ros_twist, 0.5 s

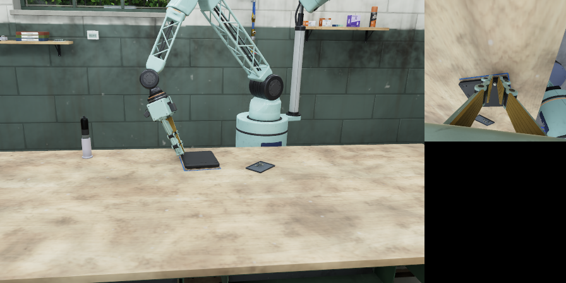R 297 -550 47, 24 33 -91, -88 46 -7, 16. Base. Camera 1873 -915 580, -91 30 -29, 31 95 2

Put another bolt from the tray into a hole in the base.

twist: {linear: {x: -0.002, y: -0.003, z: 0.021}, angular: {x: 0.00, y: 0.00, z: 0.00}}
gripper: {position: 0.016}
cmd_vel: {linear: {x: 0.000, y: 0.000}, angular: {z: 0.000}}
